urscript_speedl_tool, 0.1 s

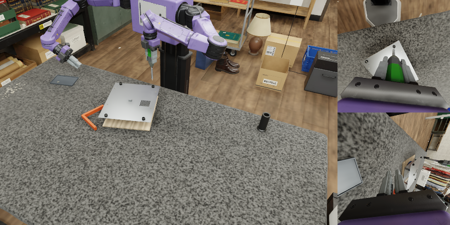R -535 802 1366, 76 61 -23, 64 -76 11, 12. L -82 670 1212, 1 100 2, 68 0 -73, 33. Base. Camera 919, 1 65 76, 100 -1 0

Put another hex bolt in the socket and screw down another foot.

speedl(in_tool([0.006, -0.043, -0.040, 0.28, 0.27, -1.15]), a=5) # right
rq_move(223) # right
speedl(in_tool([-0.003, 0.001, 0.017, 0.00, 0.00, 0.00]), a=5) # left
rq_move(192) # left
set_base([0.000, 0.000, 0.00])
